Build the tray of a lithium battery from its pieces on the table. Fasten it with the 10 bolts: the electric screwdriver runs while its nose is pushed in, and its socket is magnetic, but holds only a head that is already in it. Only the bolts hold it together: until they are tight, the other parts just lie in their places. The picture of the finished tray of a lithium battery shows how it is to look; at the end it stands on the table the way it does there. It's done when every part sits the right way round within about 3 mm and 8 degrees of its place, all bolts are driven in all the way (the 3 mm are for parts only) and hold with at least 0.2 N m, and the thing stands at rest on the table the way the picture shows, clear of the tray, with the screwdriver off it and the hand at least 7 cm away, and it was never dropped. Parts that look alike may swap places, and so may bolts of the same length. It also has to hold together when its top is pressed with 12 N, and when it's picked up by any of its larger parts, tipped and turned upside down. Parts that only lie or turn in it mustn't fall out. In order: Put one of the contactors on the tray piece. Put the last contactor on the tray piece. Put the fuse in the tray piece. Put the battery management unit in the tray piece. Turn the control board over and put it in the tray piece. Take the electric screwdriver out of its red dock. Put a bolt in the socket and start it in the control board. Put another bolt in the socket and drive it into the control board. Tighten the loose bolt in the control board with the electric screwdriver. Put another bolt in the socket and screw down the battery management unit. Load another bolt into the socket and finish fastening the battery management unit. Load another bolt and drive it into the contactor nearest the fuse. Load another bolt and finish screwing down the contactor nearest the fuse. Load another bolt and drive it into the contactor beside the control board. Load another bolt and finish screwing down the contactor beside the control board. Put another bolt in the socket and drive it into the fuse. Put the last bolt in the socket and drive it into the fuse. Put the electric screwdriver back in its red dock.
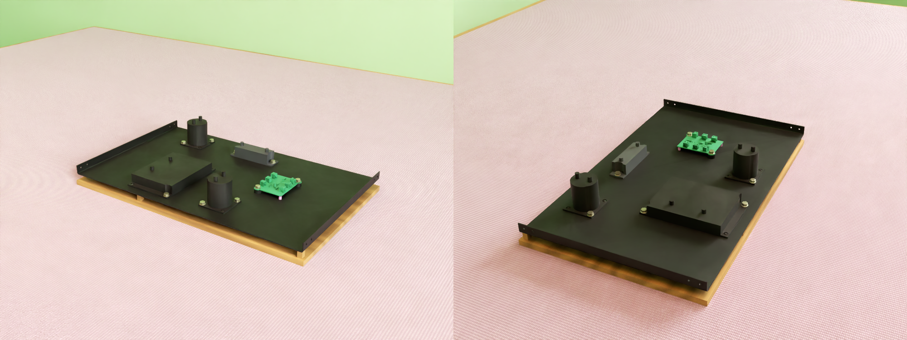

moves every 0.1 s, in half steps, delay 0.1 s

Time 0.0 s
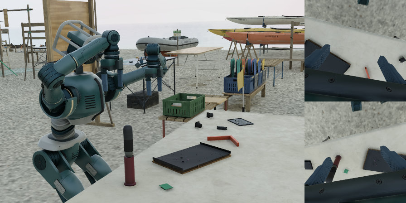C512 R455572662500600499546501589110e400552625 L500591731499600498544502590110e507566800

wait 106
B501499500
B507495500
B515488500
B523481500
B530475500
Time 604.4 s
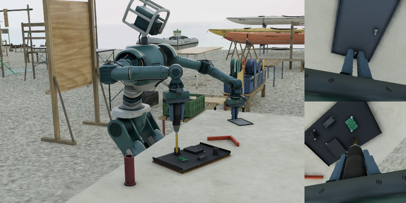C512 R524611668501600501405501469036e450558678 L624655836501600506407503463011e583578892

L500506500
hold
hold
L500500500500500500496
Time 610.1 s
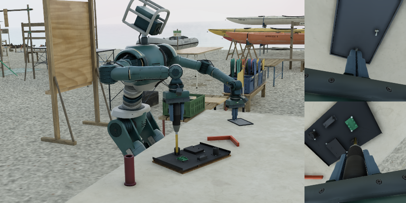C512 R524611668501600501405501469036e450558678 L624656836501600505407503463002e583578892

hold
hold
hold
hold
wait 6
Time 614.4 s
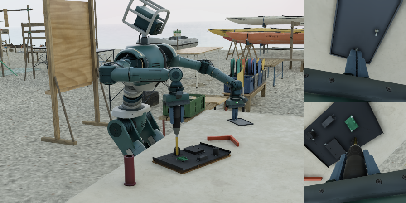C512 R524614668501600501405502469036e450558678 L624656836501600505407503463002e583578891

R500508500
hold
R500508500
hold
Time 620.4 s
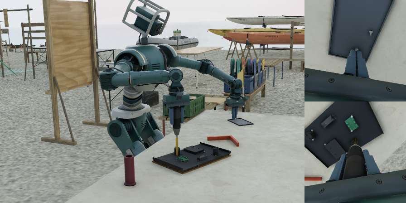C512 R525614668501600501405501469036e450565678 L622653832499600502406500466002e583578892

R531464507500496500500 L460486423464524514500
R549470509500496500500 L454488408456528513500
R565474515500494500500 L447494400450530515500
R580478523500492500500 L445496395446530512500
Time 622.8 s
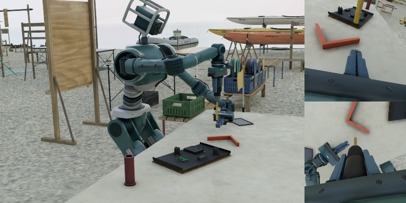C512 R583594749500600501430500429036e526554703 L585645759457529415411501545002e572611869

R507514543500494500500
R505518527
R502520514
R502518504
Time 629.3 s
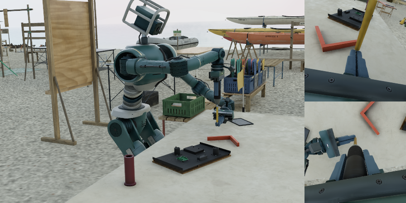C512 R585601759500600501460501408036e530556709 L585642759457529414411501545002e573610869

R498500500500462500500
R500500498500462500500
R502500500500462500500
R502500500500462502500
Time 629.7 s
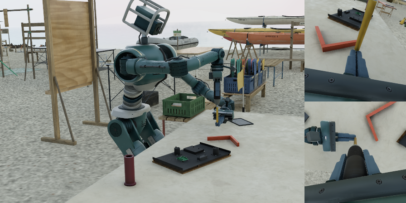C512 R585601759500600502487502401036e530557708 L585642759457529414411501545002e573610869

R502500502498462500500
R500500502500462500500
R498500502500462500500
R498500502500462500500
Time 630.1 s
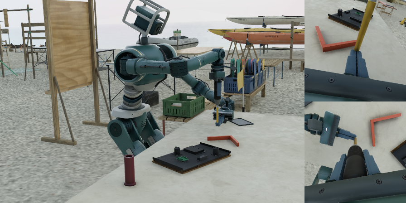C512 R585601759499600501515502401036e530557709 L585642759457529414411501545001e573610869

R496500502500462500500
R498500500500462500500
R498500498500462500500
R500500498500462502500
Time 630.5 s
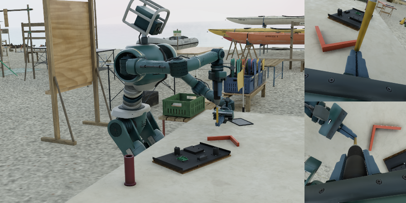C512 R585601760499600501541501409036e530557708 L585642759457529414411501545002e573610869

R500500498500462502500
R500502500500462500500
R500502500500464500500
R500500500500478500500
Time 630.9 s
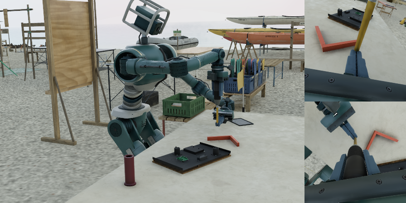C512 R585601760499600501565502424036e530557708 L585642759457529414411501545002e573610869

hold
hold
hold
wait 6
L500498500500500500514
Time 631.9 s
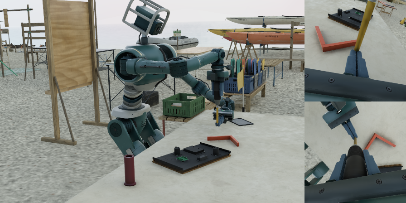C512 R585601760499600501572502430036e530557708 L585642759457529414411501545002e573610869

L500498500500500500506
R500494500
R500480502
R500470502
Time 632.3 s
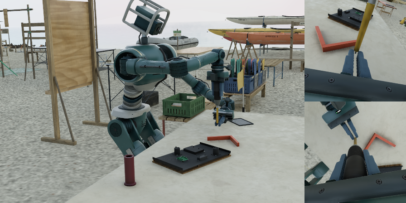C512 R585601759499600501572502430036e530557708 L585642759457529415411501545006e573610869

R500464500
R500468498
R500480500
hold
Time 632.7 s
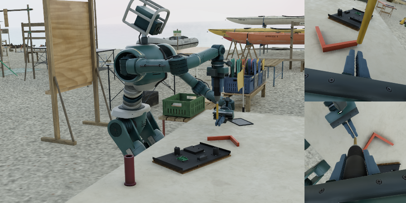C512 R585595759499600501572502430036e530554708 L585642759457529414411501545006e573610869

hold
hold
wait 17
L500500500500500500505
R499498494 L502502504504498502500
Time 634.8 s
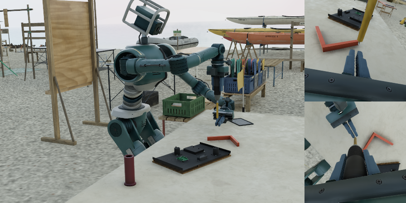C512 R585595760499600501572502430036e530554709 L585642759457529414411501545006e573610869

R496498485500504500500 L505502511510498503500
R491500471500510500500 L512502521519494506500
R488502459500514500500 L521504532529490511500
R484504440500518502500 L529506547542484517500
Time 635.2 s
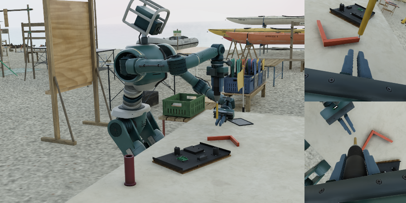C512 R584595755499600501569502427036e528554706 L587643762459536416409494542011e574608871

R480504421500522502500 L537506562552480520500
R476506407500528500500 L544506575560472521500
R473506398498532500500 L547508584566466521500
R469506396498532500500 L549508586568460519500
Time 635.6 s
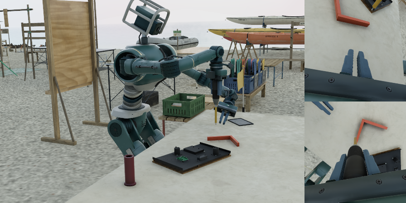C512 R579597738499600501555502416036e520555697 L595644776465561429407469518011e580597879

R469508394500532500500 L551508588569456516500
R469508394500532500500 L551508588567452511500
R471508392500532502500 L551506588565448509500
R473508394500532502500 L553504588562446505500
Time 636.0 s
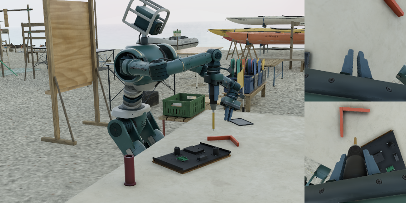C512 R573599716499600501534502406036e506557687 L605646794477587455412462470011e585583884

R473510394500532500500 L553502588559444498500
R471510394498532500500 L549504582553446494500
R471508396498532500500 L542508573547450491500
R471508396500532500500 L534512560537458492500
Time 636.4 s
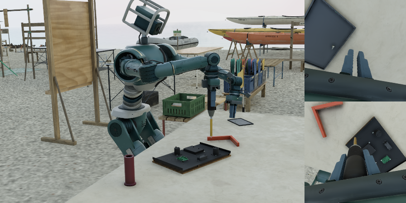C512 R566602691499600501508502400036e493558680 L617647814492599490436487424011e587575884

R471508394500532500500 L525514547529468491500
R471510400500530500500 L517514532519478494500
R476512409498526500500 L510514519511488495500
R480516425498522500500 L505514511506494499500
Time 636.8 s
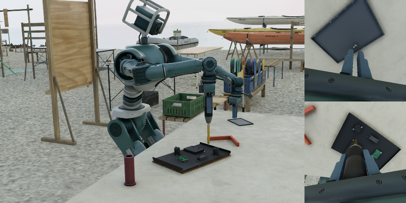C512 R561604673499600502489502401036e487559679 L621649821497600503450501414011e588575883

R484518440498518500500 L500510502
R488520459500514500500 L500506500
R493520475500508500500 L500502500
R497516490 L500500500
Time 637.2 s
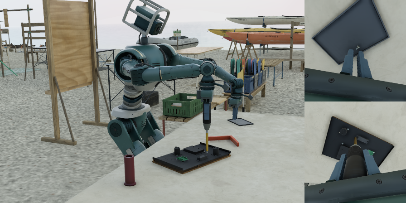C512 R558608661500600502477502403036e485560678 L621651822497600505451503413011e588575883

R498510498
hold
R500500502
hold
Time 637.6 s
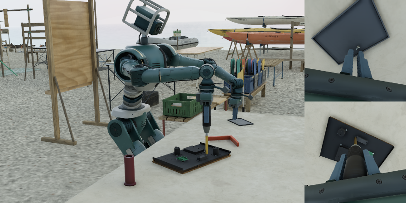C512 R558611660500600502476501403036e485561678 L621651822497600505451503413011e588575883

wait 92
L502502498500506500500
L505504494500512500500
L507506493500514500500
L507506493500514500500
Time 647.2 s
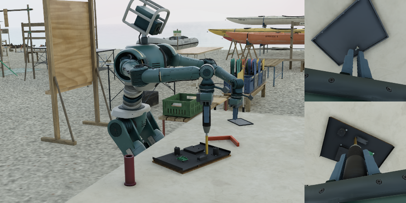C512 R558611660500600502476501403036e485561678 L622652821497600505447503415011e588576882

L507504493500516500500
L507504493500516500500
L509504493500514498500
L507506493498512498500
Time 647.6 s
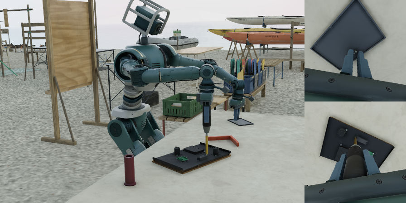C512 R558611660500600502476501403036e485561678 L623653820498600506439503421011e589576879

L504508496498508500500
L500510500
L500510500
L500508500
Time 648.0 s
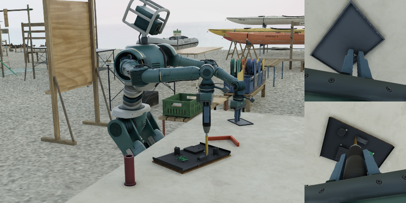C512 R558611660500600502476501403036e485561678 L624654819498600505434503425011e589577878

L500508500
L500508500
hold
hold
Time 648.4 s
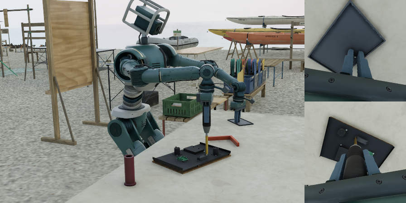C512 R558611660500600502476501403036e485561678 L624656819498600505434503425011e589578878

L500500500500500500496
hold
hold
hold
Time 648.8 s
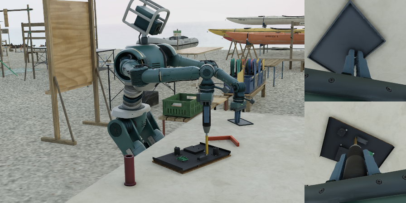C512 R558611660500600502476501403036e485561678 L624656819498600505434503425006e589578877

hold
L502500502500500500497
L506500503
L508500503
L508500501500500500506
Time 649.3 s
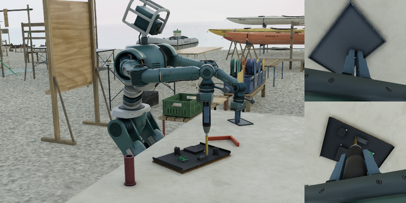C512 R558611660500600502476501403036e485561678 L625656819498600505434503425006e589578877

L508500501
L508500501
L506500501
L504500500500500500515
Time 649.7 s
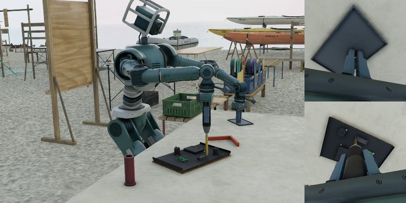C512 R558611660500600502476501403036e485561678 L627656819498600505434503425006e589578877

L500500500500500500504
hold
L498500502
L495500506
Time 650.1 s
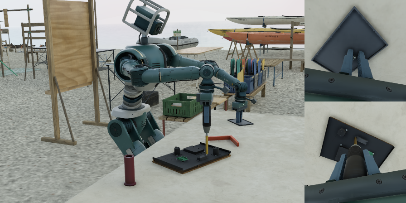C512 R558611660500600502476501403036e485561678 L627656819498600505434503425010e589578876

L493500507
L491500507
L493500507
L493500505
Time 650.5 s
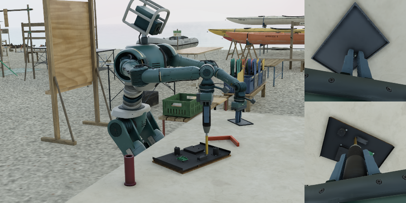C512 R558611660500600502476501403036e485561678 L626656820498600505434503425010e589578878

L493500505
L493500505
L493500507
L493500507
